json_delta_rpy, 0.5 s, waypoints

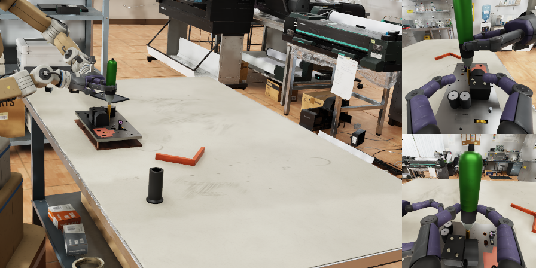R 537 -70 938, 85 49 -19, 50 -87 -3, 27, tips 0 -22 145, 0 21 146. L 508 -14 894, 48 -86 -18, -87 -49 1, 47, tips 0 32 130, 0 -31 131. Base. Camera 833 -2004 1457, 2 94 -33, 100 1 8

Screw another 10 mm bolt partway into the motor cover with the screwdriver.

{"right": {"position": {"x": 1.0, "y": 0.0, "z": -4.6}, "rotation": {"roll": -0.2, "pitch": 0.3, "yaw": 0.0}, "grip": 0.09, "thumb": {"thumb_x": 0.0, "thumb_y": 27.1, "thumb_z": -12.0}, "index": {"index_x": 0.0, "index_y": -39.9, "index_z": -22.0}}, "left": {"position": {"x": 0.0, "y": -0.1, "z": 0.0}, "thumb": {"thumb_x": 0.0, "thumb_y": 0.0, "thumb_z": -0.1}, "index": {"index_x": 0.0, "index_y": 0.0, "index_z": -0.1}}}
